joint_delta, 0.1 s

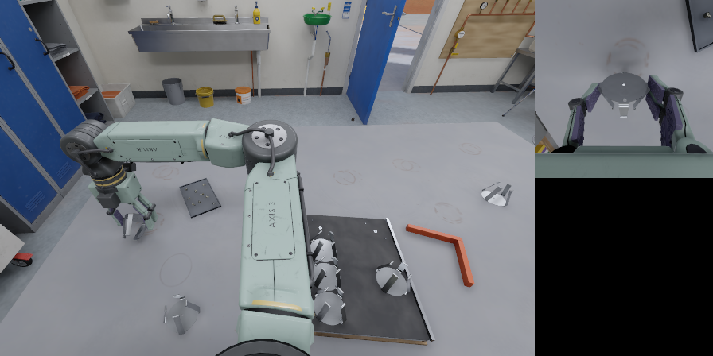R joints 10 101 -91 95 -78 88 88, 644 331 55, -1 0 -100, -6 -100 0, 73. Torso joints 583. Base. Camera 240 -4 559, 74 -3 -67, -4 -100 0

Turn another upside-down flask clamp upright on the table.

R510471513453569535452492 B500500500
